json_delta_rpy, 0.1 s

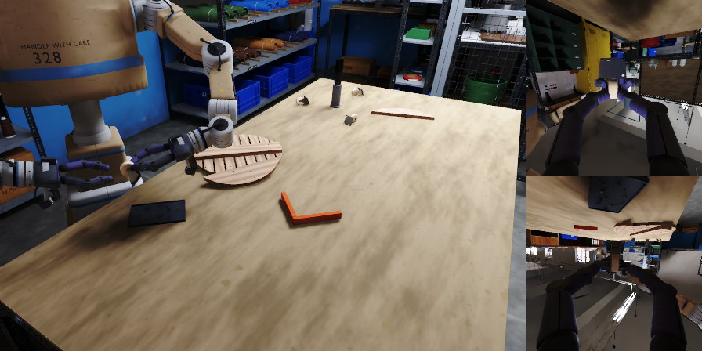R 491 0 150, 0 97 -26, -100 0 0, 42, tips 0 -30 146, 0 29 147. L 490 73 156, -4 -98 -18, 100 -4 -1, 7, tips 0 11 145, 0 -13 146. Base. Camera 1357 -15 606, -76 39 -51, 46 89 0

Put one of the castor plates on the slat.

{"right": {"position": {"x": 0.0, "y": 2.8, "z": -1.4}, "rotation": {"roll": 0.0, "pitch": -0.1, "yaw": -0.3}, "grip": 0.34}, "left": {"grip": 0.00}}
